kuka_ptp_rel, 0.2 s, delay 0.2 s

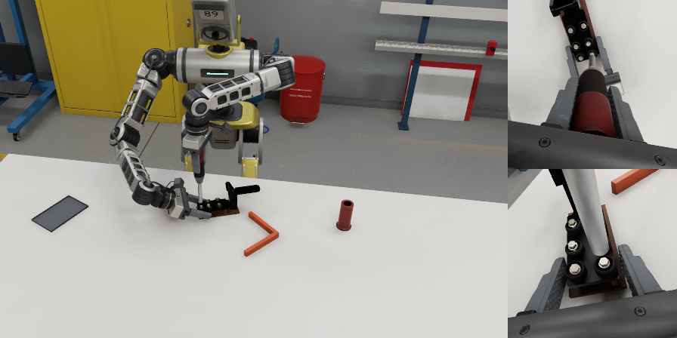R joints 48 20 -50 61 -72 78 -86, 483 -14 17, -24 85 -47, 96 26 0, 58. L joints 112 1 -108 62 -63 86 132, 500 -24 203, 0 0 -100, 97 -25 0, 33. Torso joints 326. Base. Camera 1684 150 1055, -81 -1 -59, -3 100 2

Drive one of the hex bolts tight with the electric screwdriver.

R: GRIP(45.0)
L: GRIP(9.9)
